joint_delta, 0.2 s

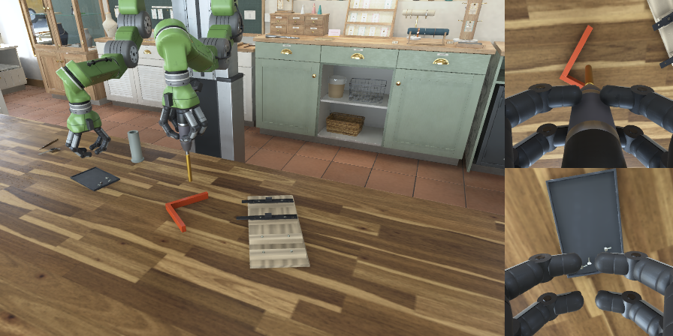R joints -18 -4 53 46 38 -122 -101, 493 -79 106, -4 -8 -100, -94 33 1, 9, tips 18 -13 131, 18 13 130, -18 13 131, -18 -13 130. L joints 13 -11 67 56 59 -148 -49, 492 300 221, -2 1 -100, 9 100 1, 13, tips 19 15 129, 18 -13 129, -18 -12 128, -18 15 129. Torso joints 794. Base. Camera 1219 851 589, -80 -39 -46, -43 90 -1

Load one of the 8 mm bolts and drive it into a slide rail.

R500527421491444600449501t500500500i500500500m500500500r500500500 L500500502498501498501487t500499499i501509494m501504498r500490493 B500500500
